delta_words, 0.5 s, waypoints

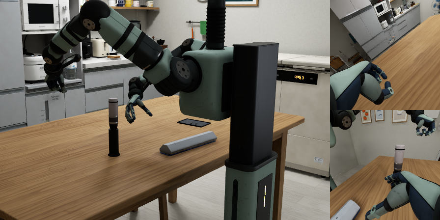R -93 427 1718, 54 66 -52, -69 0 -72, 81, tips 13 -11 103, 18 89 104, 3 90 105, -11 90 102. L -387 303 1575, 29 93 24, 64 0 -76, 2, tips 14 -29 90, 15 -50 91, 6 -37 62, -9 -34 55. Base. Camera 1326, 0 23 97, 100 -1 0

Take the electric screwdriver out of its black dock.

R left 14 up 9 near 2 tipnear 13 cw 31 tipright 7t500500500i499499500m500500500r500500500 L right 0 close 1t500500500i500501500m500500500r500500500 B500500500
